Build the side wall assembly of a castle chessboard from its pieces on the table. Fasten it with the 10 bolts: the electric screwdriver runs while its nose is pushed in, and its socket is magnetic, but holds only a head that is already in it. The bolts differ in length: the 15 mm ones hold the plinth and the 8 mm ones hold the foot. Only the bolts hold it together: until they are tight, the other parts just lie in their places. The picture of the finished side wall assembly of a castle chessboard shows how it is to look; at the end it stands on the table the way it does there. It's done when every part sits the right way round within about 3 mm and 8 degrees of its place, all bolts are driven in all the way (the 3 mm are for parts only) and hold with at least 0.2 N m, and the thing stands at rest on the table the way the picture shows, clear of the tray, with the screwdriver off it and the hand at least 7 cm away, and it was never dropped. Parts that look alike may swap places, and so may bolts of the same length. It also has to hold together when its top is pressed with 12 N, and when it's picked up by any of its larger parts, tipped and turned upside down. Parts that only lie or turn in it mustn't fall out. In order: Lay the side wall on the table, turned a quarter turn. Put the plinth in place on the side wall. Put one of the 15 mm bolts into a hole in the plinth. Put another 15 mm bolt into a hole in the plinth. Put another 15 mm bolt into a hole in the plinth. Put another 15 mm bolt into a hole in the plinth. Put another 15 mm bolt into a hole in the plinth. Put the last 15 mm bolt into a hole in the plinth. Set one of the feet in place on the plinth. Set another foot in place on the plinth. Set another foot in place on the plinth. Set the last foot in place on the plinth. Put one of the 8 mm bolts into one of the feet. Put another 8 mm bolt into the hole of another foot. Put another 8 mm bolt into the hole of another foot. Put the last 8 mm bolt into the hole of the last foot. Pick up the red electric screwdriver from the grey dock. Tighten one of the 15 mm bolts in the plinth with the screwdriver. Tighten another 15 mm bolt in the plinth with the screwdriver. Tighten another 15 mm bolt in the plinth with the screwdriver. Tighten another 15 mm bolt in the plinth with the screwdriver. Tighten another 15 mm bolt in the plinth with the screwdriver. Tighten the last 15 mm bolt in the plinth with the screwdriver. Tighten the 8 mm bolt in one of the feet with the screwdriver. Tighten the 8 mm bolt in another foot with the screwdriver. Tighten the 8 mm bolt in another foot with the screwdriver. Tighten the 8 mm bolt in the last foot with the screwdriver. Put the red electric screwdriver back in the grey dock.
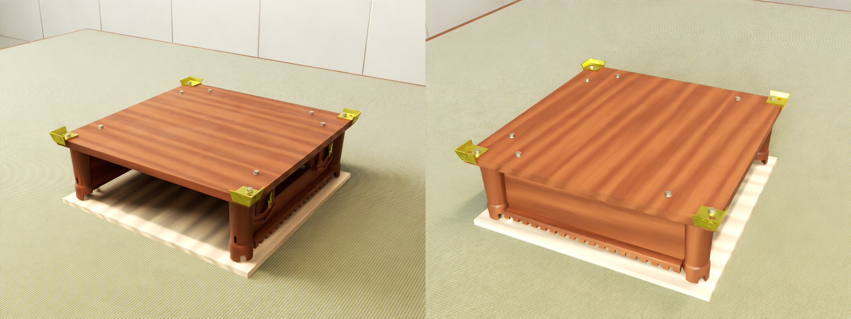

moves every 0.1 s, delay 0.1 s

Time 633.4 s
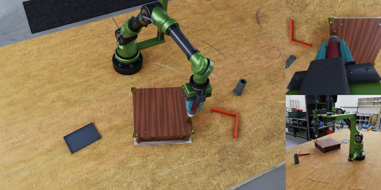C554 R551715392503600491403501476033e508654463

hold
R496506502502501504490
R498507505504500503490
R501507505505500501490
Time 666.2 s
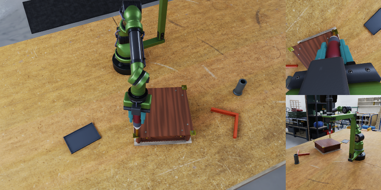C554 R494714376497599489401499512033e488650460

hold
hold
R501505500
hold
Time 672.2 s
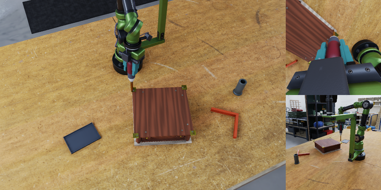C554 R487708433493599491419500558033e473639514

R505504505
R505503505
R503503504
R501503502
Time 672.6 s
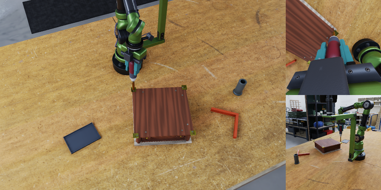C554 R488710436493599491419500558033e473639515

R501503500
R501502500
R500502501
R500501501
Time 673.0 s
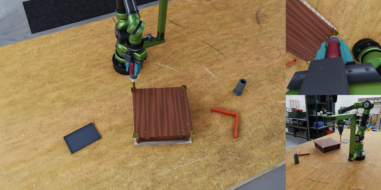C554 R489712436493599491419500558033e473639515

R500501501
R500501501
hold
R500502501
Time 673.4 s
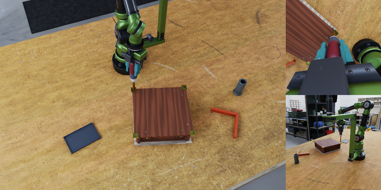C554 R489712436493599490419500558033e473640515

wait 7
R500502501
R500503501
R501503502
hold
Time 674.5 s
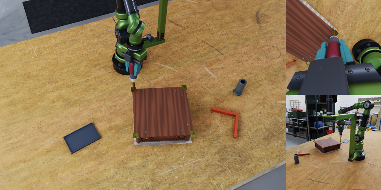C554 R489712436493599490419500558033e473640516

R500503501
R500503501
hold
R500504501
hold
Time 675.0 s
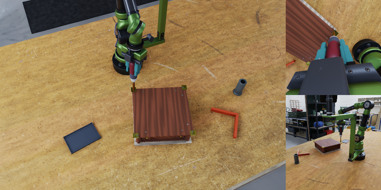C554 R489713436493599490419500558033e472640516

hold
hold
hold
R501504501
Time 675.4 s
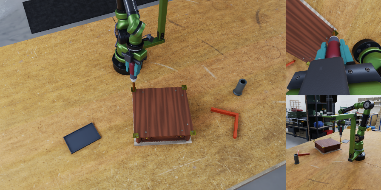C554 R489713436493599490419500558033e473640516

hold
R500504501
R500504501
hold
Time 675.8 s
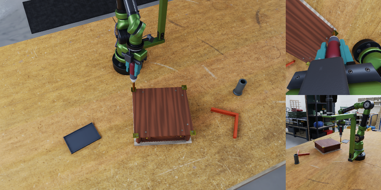C554 R489713436492599490418500558033e473640516

hold
hold
R500505502
hold
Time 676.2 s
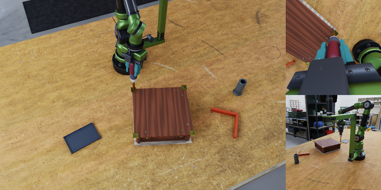C554 R489713436492599490419500558033e473640516

R501504501
hold
hold
hold
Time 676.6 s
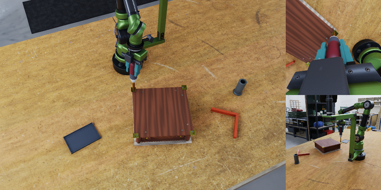C554 R489713436492599490419499558033e473640515

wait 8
R500503502
hold
hold
hold
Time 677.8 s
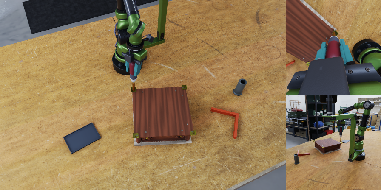C554 R488713436492599489418500558033e472640516

R501504501
hold
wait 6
R500505502
hold
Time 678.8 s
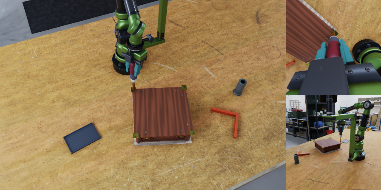C554 R489713436492599490418500558033e473640516

hold
R501504501
hold
hold
hold
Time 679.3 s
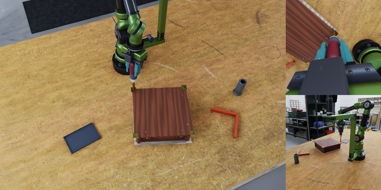C554 R489713436492599490419500558033e473640516

hold
hold
hold
R500505502
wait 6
Re507499499
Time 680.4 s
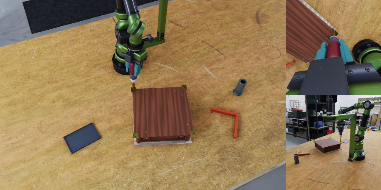C554 R488713436492599489419500558033e472640516

R501504501
hold
R501503501
R500502501
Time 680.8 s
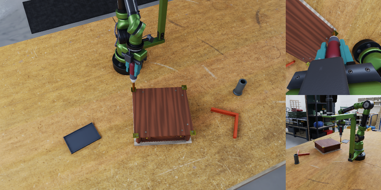C554 R489713436492599490419500558033e474640516

R500502501
R500502500
R500501500
R500500500
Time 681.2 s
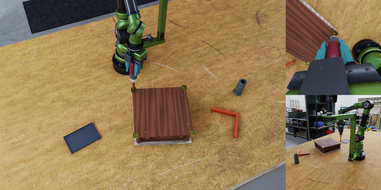C554 R489713436492599490418500558033e474640516

R500500500
R500500500
R500499499
hold
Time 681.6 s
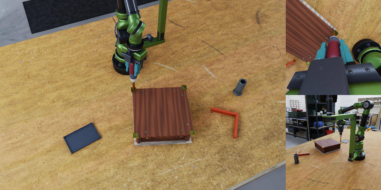C554 R488712436493599490419500558033e474640516

R500498499
hold
hold
hold
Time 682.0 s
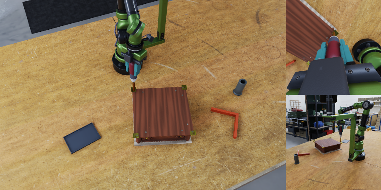C554 R488712436493599491419500558033e474639515

hold
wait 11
R501499501
R501500501
R501500501
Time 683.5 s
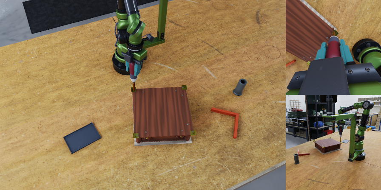C554 R489712436493599491419500558033e474639515

hold
R500500501
hold
hold
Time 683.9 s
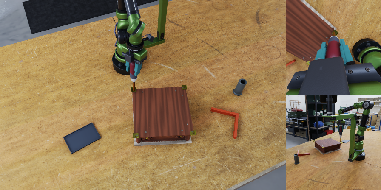C554 R489712436493599491419500558033e474640516

hold
R499501501
hold
R500501501
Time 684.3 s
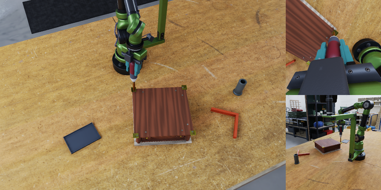C554 R489712437493599490419500558033e474640516

R500501501
hold
hold
hold
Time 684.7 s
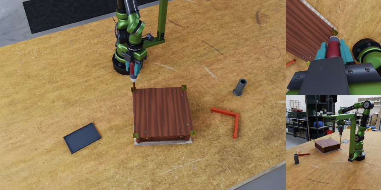C554 R489712437493599490419500558033e474640516

hold
hold
hold
hold
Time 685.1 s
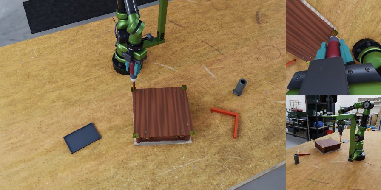C554 R489712437493599490419500558033e474640516

R499502500
R499502500
R499503501
hold
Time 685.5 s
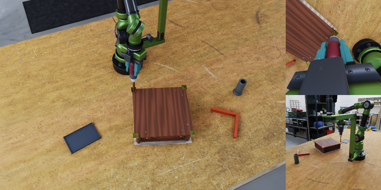C554 R488713437493599490419500558033e474640516

hold
R500503501
hold
hold
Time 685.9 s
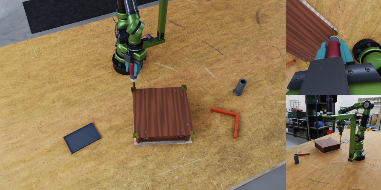C554 R488713437493599490419501558033e474640516

R500503501
hold
hold
hold
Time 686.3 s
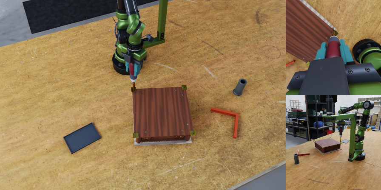C554 R488713437493599490419500558033e474640516

R500503501
R500504501
hold
hold
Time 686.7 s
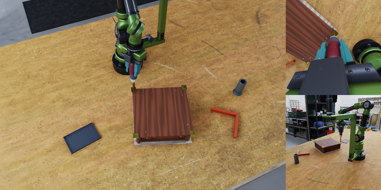C554 R488714437493599490419500558033e474640516

hold
hold
R500504501
hold
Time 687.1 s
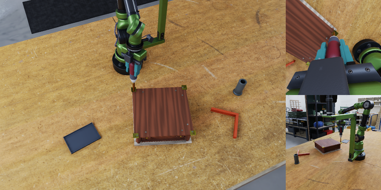C554 R488714437493599490419500558033e474640516

hold
hold
hold
hold
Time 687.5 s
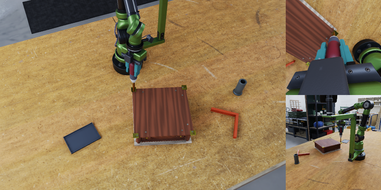C554 R488714437493599490419500558033e474640516

hold
hold
hold
hold
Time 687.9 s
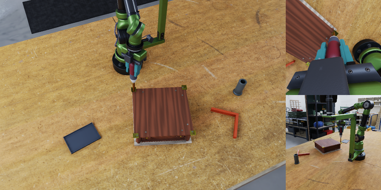C554 R488714437493599490419500558033e474640516

R500503501
hold
hold
R500503501
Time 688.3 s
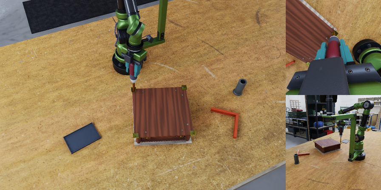C554 R488714437493599490419500558033e474640516

hold
R499504501
hold
hold
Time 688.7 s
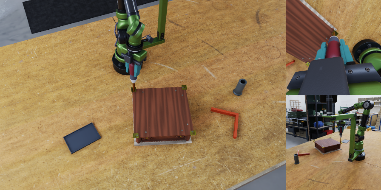C554 R488714437493599490418501558033e474640516

R500503501
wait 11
R500502500
R500501500
R502501499501500503500
R506500498502500506500
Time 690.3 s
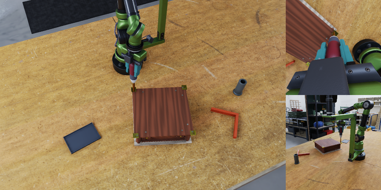C554 R488714436493599490419500558033e474640516

R511500496502499509500
R515502496502500513500
R518503497502500515500
R518504497502500515500
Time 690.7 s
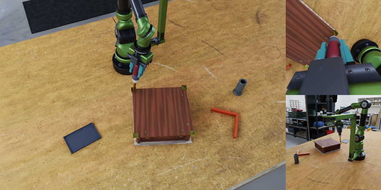C554 R493714435480598493419487558033e476638509

R517505497502500515500
R516504497502500514500
R513501497501499511500
R508495498501499507500
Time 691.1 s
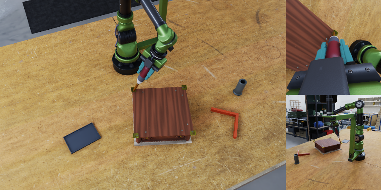C554 R501715434458591496425468557033e482638496

R504488498500499501500
R499485498499498494500
R495485497498496487500
R492486496498494481500
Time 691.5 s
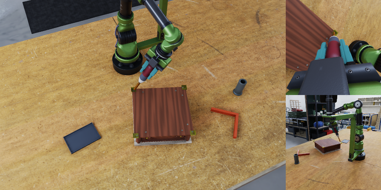C554 R502712434457590496424466556033e482638496

R492486497498494479500
R494487499498495481500
R496492500498496485500
R498498500499497492500
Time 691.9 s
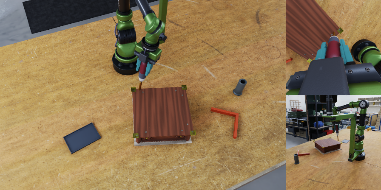C554 R499706432485599491413492549033e477638508

R499503500500499497500
R500504500
R500503500
hold
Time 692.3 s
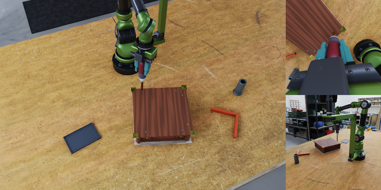C554 R499707432494599490412499547033e476639511

hold
hold
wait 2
R500499500500500499500
hold
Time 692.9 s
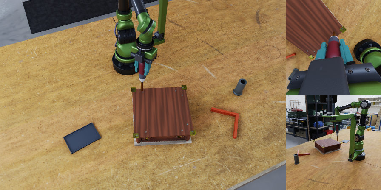C554 R499707432494599490412499547033e476639510

hold
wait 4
R500500501
R501501502
R501502502
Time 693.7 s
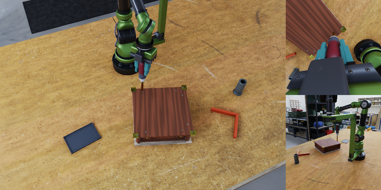C554 R499708433494599490412500547033e476639511

R501505503
R501507504
R501507503
R501505501
